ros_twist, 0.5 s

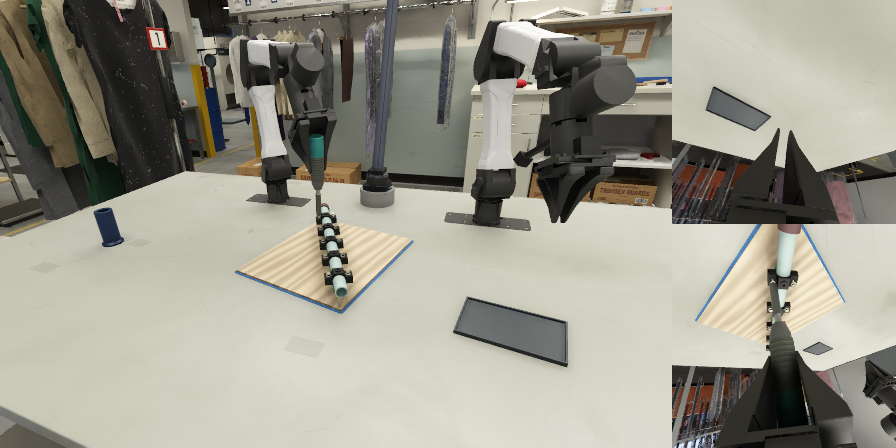R 264 -66 173, 40 44 -80, -71 70 3, 31. L 312 402 128, 40 14 -91, -32 95 0, 12. Camera 971 268 381, -84 -35 -41, -37 93 -4

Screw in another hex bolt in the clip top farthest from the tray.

right_twist: {linear: {x: -0.001, y: -0.001, z: -0.004}, angular: {x: -0.01, y: 0.00, z: 0.00}}
right_gripper: {position: 0.021}
left_twist: {linear: {x: 0.000, y: 0.000, z: 0.000}, angular: {x: 0.00, y: 0.00, z: 0.00}}
left_gripper: {position: 0.013}
